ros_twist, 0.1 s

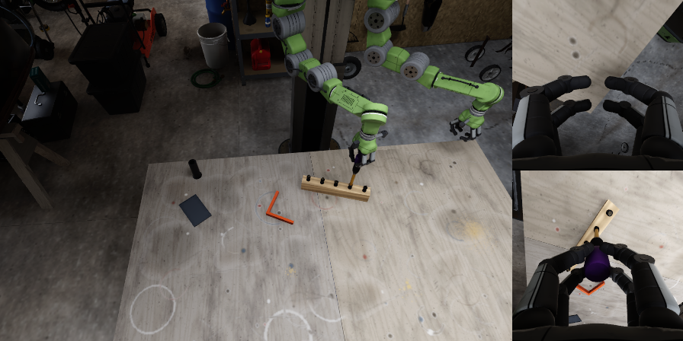R 604 43 265, 1 0 -100, 94 34 1, 7, tips 19 -12 145, 18 11 145, -18 11 145, -18 -13 146. L 409 588 137, -1 0 -100, -86 -51 1, 16, tips 18 16 131, 18 -16 131, -18 -16 131, -18 16 131. Base. Camera 1354 -345 1286, -59 -3 -81, 5 100 -7

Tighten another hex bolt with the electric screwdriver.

right_twist: {linear: {x: 0.000, y: 0.000, z: 0.000}, angular: {x: 0.00, y: 0.00, z: 0.00}}
right_gripper: {position: 0.000}
right_thumb: {thumb_x: 0.000, thumb_y: 0.000, thumb_z: 0.000}
right_index: {index_x: 0.000, index_y: 0.000, index_z: 0.000}
right_middle: {middle_x: 0.000, middle_y: 0.000, middle_z: 0.000}
right_ring: {ring_x: 0.000, ring_y: 0.000, ring_z: 0.000}
left_twist: {linear: {x: 0.000, y: 0.000, z: 0.000}, angular: {x: 0.00, y: 0.00, z: 0.00}}
left_gripper: {position: 0.016}
left_thumb: {thumb_x: 0.000, thumb_y: 0.000, thumb_z: 0.000}
left_index: {index_x: 0.000, index_y: 0.000, index_z: 0.000}
left_middle: {middle_x: 0.000, middle_y: 0.000, middle_z: 0.000}
left_ring: {ring_x: 0.000, ring_y: 0.000, ring_z: 0.000}
cmd_vel: {linear: {x: 0.000, y: 0.000}, angular: {z: 0.00}}
